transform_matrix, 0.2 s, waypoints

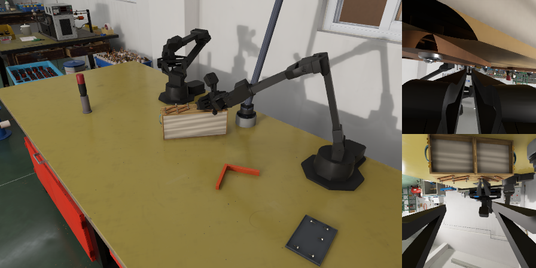R 197 -277 222, 35 88 -32, -93 37 -2, 66. L 217 -93 145, -9 -92 -37, 100 -8 -4, 6. Camera 1002 781 664, -58 -64 -50, -74 67 1
right matrix: -0.101 -0.930 0.352 0.197 -0.309 0.366 0.878 -0.277 -0.946 -0.020 -0.325 0.222; gripper: 0.066
left matrix: -0.004 0.996 -0.089 0.217 0.375 -0.081 -0.923 -0.093 -0.927 -0.037 -0.373 0.145; gripper: 0.006

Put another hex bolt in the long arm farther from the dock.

right matrix: -0.101 -0.930 0.352 0.197 -0.309 0.366 0.878 -0.277 -0.946 -0.020 -0.324 0.222
left matrix: -0.001 0.996 -0.089 0.217 0.376 -0.082 -0.923 -0.093 -0.927 -0.035 -0.375 0.143; gripper: 0.000
